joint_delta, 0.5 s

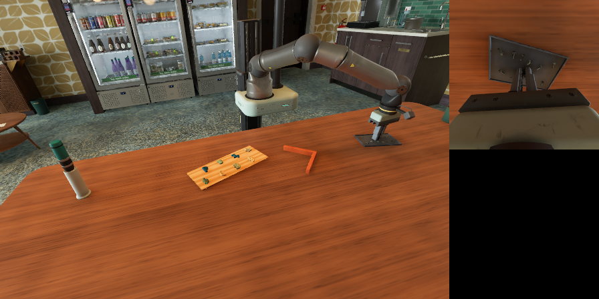R joints -4 68 55 78 -54 66 -120, 538 349 16, -8 -1 -100, 10 -100 0, 6. Torso joints 471. Base. Camera 1220 -443 522, -84 15 -53, 22 97 -8

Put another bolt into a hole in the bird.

R517462513513528516515497 B500500500
